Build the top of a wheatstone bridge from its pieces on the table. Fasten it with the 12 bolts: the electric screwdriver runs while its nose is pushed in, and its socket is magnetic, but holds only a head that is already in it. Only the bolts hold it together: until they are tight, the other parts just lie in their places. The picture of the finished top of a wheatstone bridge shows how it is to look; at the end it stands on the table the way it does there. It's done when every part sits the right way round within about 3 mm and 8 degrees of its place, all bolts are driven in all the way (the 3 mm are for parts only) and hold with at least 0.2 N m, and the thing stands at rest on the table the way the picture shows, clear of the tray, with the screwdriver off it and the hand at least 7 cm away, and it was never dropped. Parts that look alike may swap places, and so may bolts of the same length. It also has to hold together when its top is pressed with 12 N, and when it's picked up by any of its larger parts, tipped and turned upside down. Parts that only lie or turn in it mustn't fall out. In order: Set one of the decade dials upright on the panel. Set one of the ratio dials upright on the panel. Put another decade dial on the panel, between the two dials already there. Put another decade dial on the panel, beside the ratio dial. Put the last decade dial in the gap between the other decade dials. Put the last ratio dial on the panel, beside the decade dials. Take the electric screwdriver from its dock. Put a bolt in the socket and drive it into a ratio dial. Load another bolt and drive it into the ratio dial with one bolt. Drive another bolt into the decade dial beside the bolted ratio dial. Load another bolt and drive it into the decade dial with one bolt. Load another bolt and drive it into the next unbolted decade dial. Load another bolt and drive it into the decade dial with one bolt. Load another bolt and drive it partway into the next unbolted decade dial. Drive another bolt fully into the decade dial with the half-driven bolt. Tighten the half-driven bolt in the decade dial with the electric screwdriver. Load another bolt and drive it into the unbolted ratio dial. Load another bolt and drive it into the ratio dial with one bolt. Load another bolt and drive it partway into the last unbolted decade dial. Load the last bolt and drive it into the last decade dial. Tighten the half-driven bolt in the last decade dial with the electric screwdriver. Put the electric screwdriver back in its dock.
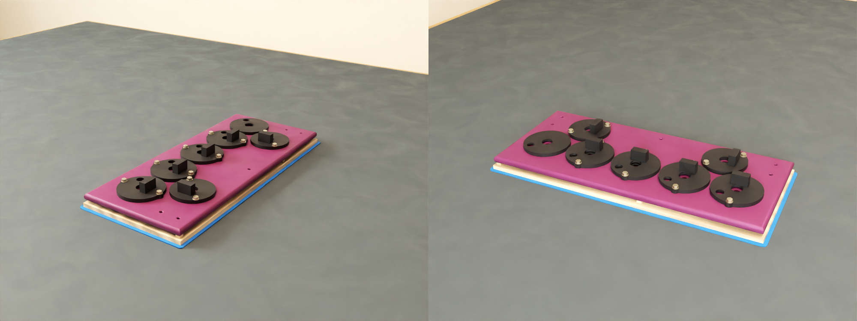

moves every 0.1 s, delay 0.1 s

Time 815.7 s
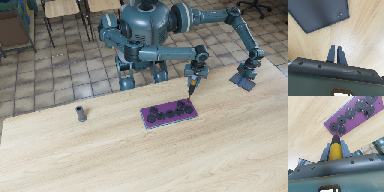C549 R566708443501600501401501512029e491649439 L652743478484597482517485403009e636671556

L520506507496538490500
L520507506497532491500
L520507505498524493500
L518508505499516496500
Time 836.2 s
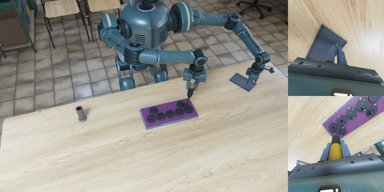C549 R566714443502600501401501512029e491651438 L670751486500600500459500409009e637677550

R500503500 L500509500
R500505500 L500508500
R500506500 L500506500
R500506500 L500505499
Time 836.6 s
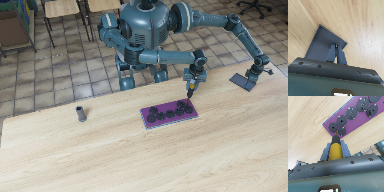C549 R566714442502600501401501512029e491652438 L670754485500600500459500409009e637678549

hold
R500505501
L500500500500499500491
hold
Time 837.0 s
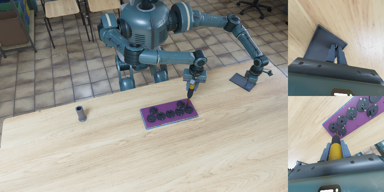C549 R566715442502600501401501512029e491652438 L670755485500600500459500409009e637679548

R500505500
hold
hold
hold
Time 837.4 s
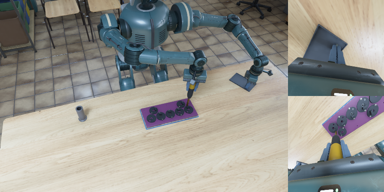C549 R566715442502600501401501512029e491652438 L670755485500600500459500409002e637679548

hold
hold
hold
hold
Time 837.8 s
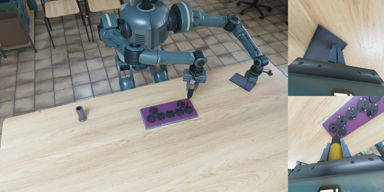C549 R566715442502600501401501512029e491652438 L670755485500600500459500409002e637679548

hold
hold
hold
hold
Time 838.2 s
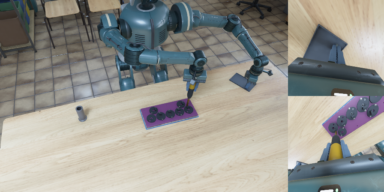C549 R566715442502600501401501512029e491652438 L670755485500600500459500409002e637679548

hold
hold
hold
hold
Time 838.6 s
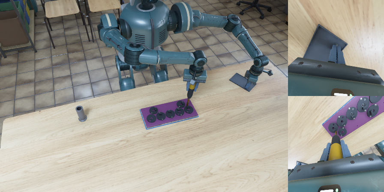C549 R566715442502600501401501512029e491652438 L670755485500600500459500409002e637679548

hold
R500502501
R500500501
R500500501
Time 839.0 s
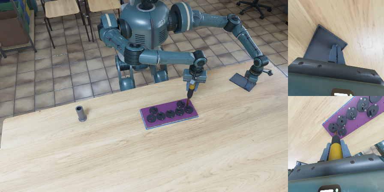C549 R566715442502600501401501512029e491652438 L670755485500600500459500409002e637679548

hold
hold
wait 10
R500501500 L500497500
R500499500 L500494501
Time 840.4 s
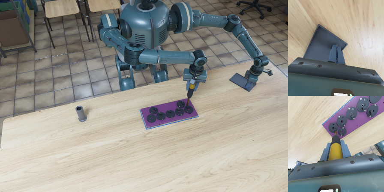C549 R566715442501600501401501512029e491652438 L670755485500600500459500409002e637679548

R499495500500500500500 L497490499500495501500
R499489501 L493489497499489502500
R500481501501500499500 L489490496498482503500
R503477502502500498500 L485493495498475504500
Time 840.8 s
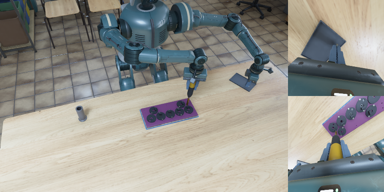C549 R566712443502600501401501512029e491651438 L668751484498600499470499404002e637677549

R508477501504500494500 L481497494498470506500
R513478500507500490500 L479498493498468507500
R517482501511500486500 L480498492499467508500
R519487502513500484500 L481497492499467508500
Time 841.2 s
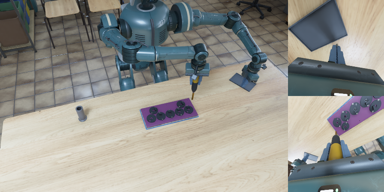C549 R570702443513599510401512512029e489649438 L660749481491599494516495401002e637675551

R518495502513500484500 L480498493500467509500
R516501501512500484500 L480498493501467509500
R511506501509500488500 L480498492501467510500
R505508501506500492500 L480499492502467510500
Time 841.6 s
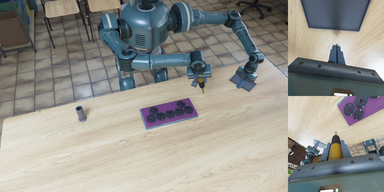C549 R577701443536589527407532516029e484657434 L651749478482598488562501422002e637674553

R502506502503500496500 L480500493503467511500
L479499493503468511500
L479498493504468512500
L480498493505469513500
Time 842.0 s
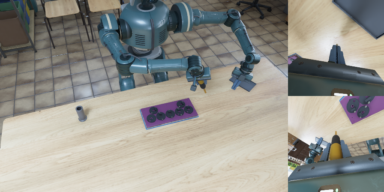C549 R578703444540586531408536517029e482661432 L642748475475595481591516461002e637673554

L481498493505469513500
R499500500500500499500 L481498492506469513500
L480498492507469514500
L480498492507470514500
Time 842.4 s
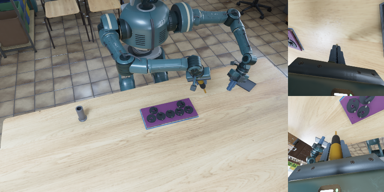C549 R578703444540586531409537517029e482661432 L633747471466591475593537509002e636673555

L480499493508470515500
L480499494508470516500
L479498493509471516500
L480498492510472516500
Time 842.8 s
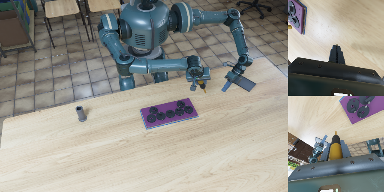C549 R578704444540586531409537517029e482661432 L624747468459586469568551552002e636673555

L480498492510472516500
L480499494511472517500
L480498494511473518500
L480497493512474518500
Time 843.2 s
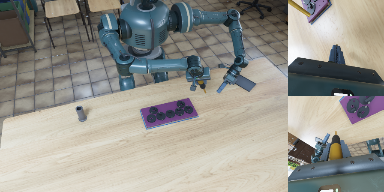C549 R578703444540586531409537517029e482661432 L615746465452580464525552581002e636674555

L480497493513474518500
L479496492513474518500
L481496492513475519500
L481496492514476520500
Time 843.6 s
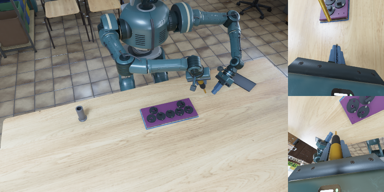C549 R578703444540586531409537517029e482661432 L606744461446574459478535591002e636675554

L482498493513478518500e501501496
L484499494512480516500
R500498500 L489499496509485513500
L492500498506490509500
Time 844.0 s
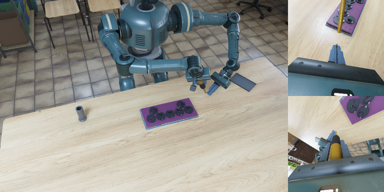C549 R578703444540586531409537517029e482661432 L599743458442567454444508583002e637676552

L495500499504495505500
hold
hold
hold
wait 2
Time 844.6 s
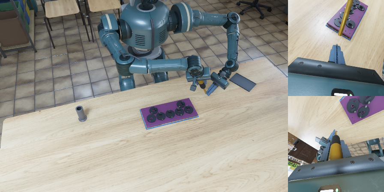C549 R578703444540586531409537517029e482661432 L598744458440566454439500579002e636677552

hold
L500500500
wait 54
L498496499
L497492497
L495488495
L493486495
L494490496
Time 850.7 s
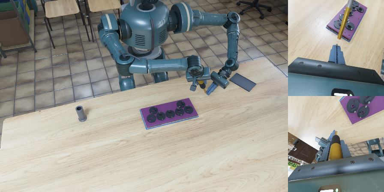C549 R578703444540586531409537517029e482661432 L596741457440566454439500579002e637677552

L497493498
hold
R500499500501502500500 L499497499
R500500500504508503500
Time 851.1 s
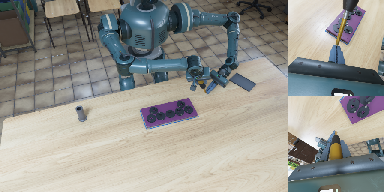C549 R578703444540586531409537517029e482661432 L595737456440566454439500579002e637676552

R500500500508516506500 L499498500
R501501501509520507500 L499499500
R501500501509520507500e500493501 L499499498
R500500501509520507500
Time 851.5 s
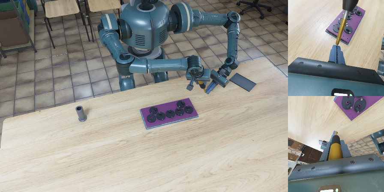C549 R578703444540586531412527539029e482660432 L595737456441566454439500579002e637676552

R500500501508518506500 L499498499
R500499500505511504500 L499498500
hold
hold
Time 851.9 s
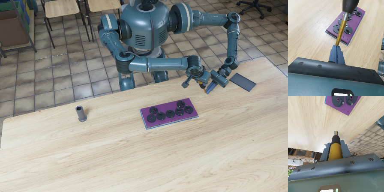C549 R578703444541586530423514562029e482658433 L594737455440566454439500579001e637677551

hold
hold
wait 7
L500500500500500500515
hold
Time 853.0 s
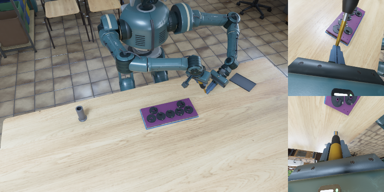C549 R578703444541586530423514562029e482658433 L594737455441566454439500579000e637677551

hold
hold
L501499501
L505497505
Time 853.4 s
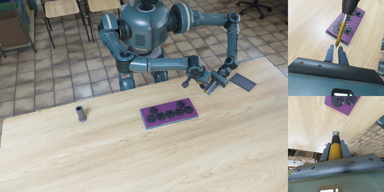C549 R578703444540586530423514562029e482658433 L594736455440566454439500579016e637677551

L509494508
R498495498498498501500 L508494508
R497492496495495502500 L507495507
R495491492492492504500 L513494510
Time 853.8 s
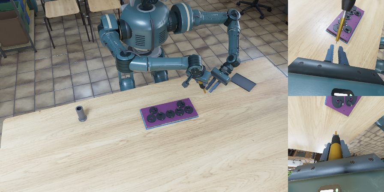C549 R578702443539588529421515560029e482658433 L597734458441566454439500579016e637674554

R492493488489488507500 L521492516
R489495484486485509500 L528491523
R488499482485483510500 L533490527
R488504480485482511500 L534490528
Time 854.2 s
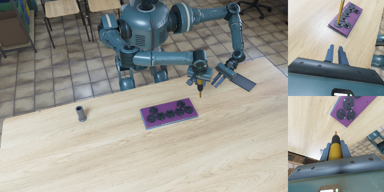C549 R574700437523596518410514541029e487652436 L608731466441566454439500579016e635667560

R489508482487483512500 L531491524
R493512487490486510500 L523494517
R496514491492489507500 L513497510
R497513495495493504500 L505499504
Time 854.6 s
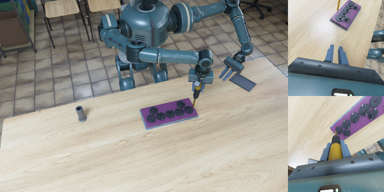C549 R570704431505600504401504516029e493650440 L619727475440566454439500579016e633659566

R498510498498497502500
hold
R501501500
hold
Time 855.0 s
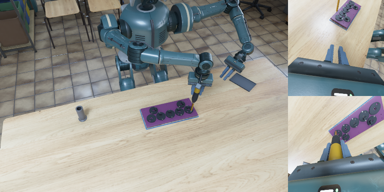C549 R569708430501600501401501511029e495652441 L620727476440566454439500579016e633658566

hold
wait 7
R499499500500500501500
hold
hold
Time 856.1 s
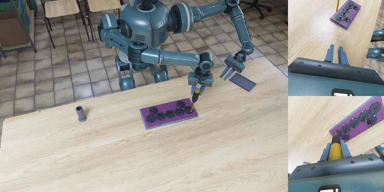C549 R569708430501600501401501512029e495652441 L620727476440566454439500579016e633658566

hold
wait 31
R501501501
R501504502
R500507502
